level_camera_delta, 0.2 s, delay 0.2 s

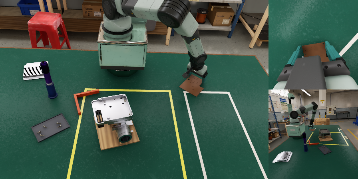R 403 841 987, 28 91 32, 75 0 -66, 81. Camera 869, 3 70 72, 100 -5 0

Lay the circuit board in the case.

R487450490501507504489
